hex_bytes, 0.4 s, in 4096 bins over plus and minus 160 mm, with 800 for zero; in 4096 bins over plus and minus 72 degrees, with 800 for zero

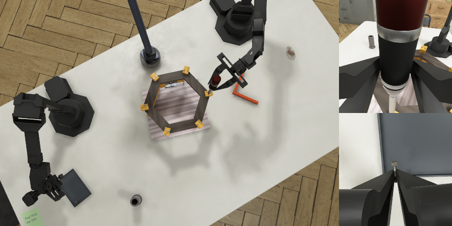R -495 1367 -63, -1 100 -1, 65 0 -76, 2. L 168 1069 305, -76 31 -57, -60 0 80, 30. Camera 1414, 0 98 19, 100 0 0

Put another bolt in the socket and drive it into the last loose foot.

7FD8037FC800800800FFF7E97FA7F88008048019DD
